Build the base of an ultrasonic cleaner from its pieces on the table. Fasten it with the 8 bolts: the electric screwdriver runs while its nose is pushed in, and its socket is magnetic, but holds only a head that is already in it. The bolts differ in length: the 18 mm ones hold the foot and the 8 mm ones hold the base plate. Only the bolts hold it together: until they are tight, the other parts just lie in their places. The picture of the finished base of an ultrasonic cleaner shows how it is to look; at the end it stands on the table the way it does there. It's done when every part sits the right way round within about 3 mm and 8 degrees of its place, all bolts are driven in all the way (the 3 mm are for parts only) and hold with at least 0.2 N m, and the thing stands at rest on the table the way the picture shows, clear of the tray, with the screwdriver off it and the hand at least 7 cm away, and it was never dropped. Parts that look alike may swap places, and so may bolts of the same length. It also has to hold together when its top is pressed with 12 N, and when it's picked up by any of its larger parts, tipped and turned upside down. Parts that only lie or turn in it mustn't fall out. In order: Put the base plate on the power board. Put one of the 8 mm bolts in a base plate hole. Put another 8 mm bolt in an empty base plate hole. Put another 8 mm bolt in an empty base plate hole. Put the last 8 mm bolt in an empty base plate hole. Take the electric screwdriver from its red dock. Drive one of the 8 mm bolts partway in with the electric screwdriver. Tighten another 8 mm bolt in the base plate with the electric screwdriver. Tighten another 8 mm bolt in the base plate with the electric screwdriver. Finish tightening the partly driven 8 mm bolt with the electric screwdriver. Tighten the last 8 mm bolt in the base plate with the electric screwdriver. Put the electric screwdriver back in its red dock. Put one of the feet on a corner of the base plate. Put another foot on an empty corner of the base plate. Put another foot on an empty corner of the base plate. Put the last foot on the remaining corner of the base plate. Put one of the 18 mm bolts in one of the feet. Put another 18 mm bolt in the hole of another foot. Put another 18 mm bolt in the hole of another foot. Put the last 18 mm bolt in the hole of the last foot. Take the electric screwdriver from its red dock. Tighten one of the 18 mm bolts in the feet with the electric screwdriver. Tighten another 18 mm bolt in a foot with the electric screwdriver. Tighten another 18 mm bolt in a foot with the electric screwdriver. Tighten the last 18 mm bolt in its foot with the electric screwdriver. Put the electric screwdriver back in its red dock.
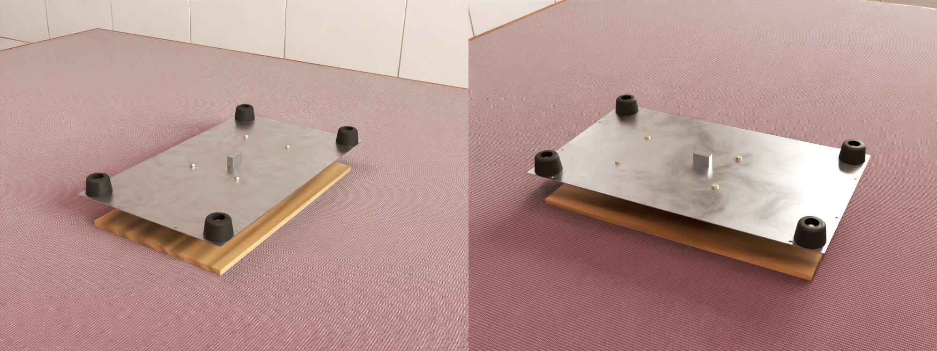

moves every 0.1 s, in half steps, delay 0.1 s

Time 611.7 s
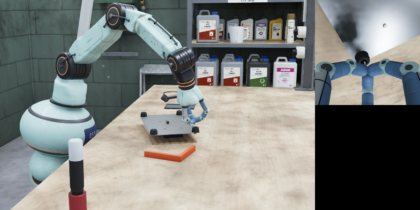C512 R533602646522594527561466572000t500492632i507504632m494504632e465508687

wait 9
R500502500
R502506500
R502510502
R502510502
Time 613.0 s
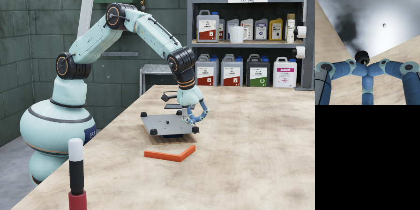C512 R533603646522594527560466572000t500492632i507504632m494504632e465509687

R502506500
R502502500
hold
hold
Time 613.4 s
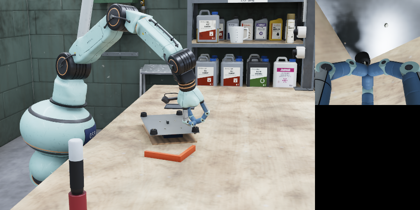C512 R533604646522594527560466572000t500492632i507504632m494504632e466509687

hold
hold
R498504500
R498506500
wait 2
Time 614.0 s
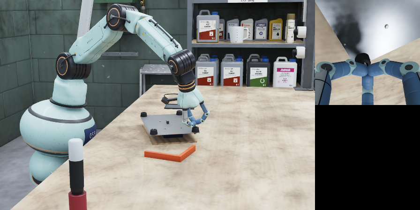C512 R533605646522594527560466572000t500492632i507504632m494504632e466509687

hold
R500502500
Ri499500500
hold
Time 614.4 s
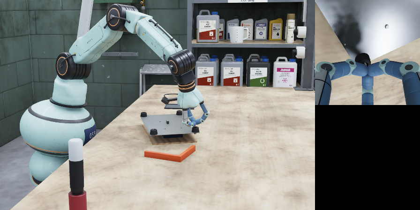C512 R533605646522594527560466572000t500492632i507504632m494504632e466509687

hold
R502498500
R504496500
hold
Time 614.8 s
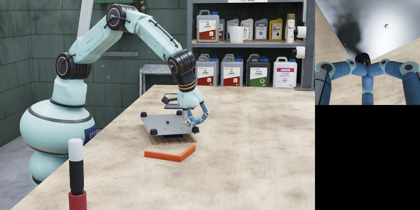C512 R533604646522594527560466572000t500492632i507504632m494504632e466509687

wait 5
R500502500
R500506498
hold
hold
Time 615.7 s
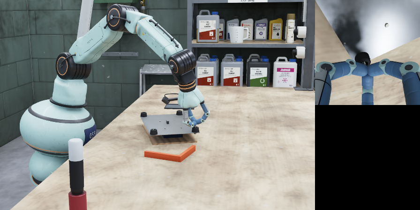C512 R533605646521594527560466572000t500492632i507504632m494504632e466510686

hold
hold
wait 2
R500502500
R500504500
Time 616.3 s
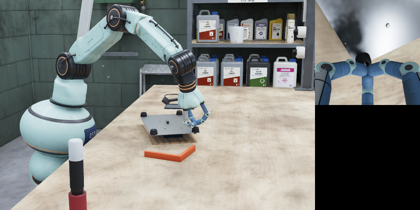C512 R533605646522594527560466572000t500492632i507504632m494504632e466510686

R500504500
Ri499499499
Rm501500499
hold
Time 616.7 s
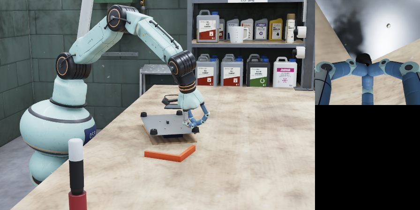C512 R533606646522594527560466572000t500492632i507504632m494504632e466510686

hold
Ri499499500
hold
Rt500499500i501500500m499500500
